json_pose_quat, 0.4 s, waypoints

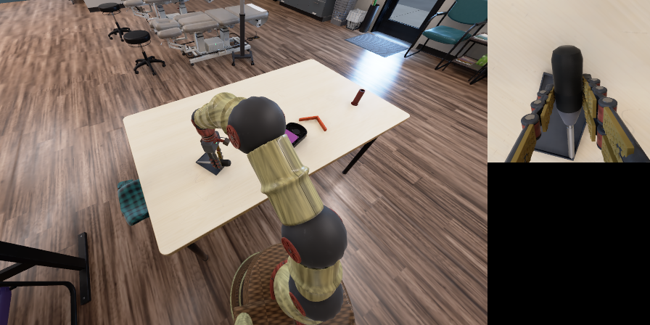R 599 234 57, -5 -13 -99, -92 40 0, 36. Base. Camera 49 183 793, 58 -8 -81, -13 -99 0
{"arm": {"position": [0.599, 0.234, 0.057], "rotation": [0.059, 0.546, -0.834, 0.040], "gripper": 0.036}, "base": [0.000, 0.000, 0.000]}

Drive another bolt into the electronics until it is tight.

{"arm": {"position": [0.597, 0.227, 0.072], "rotation": [0.064, 0.548, -0.833, 0.042], "gripper": 0.000}}
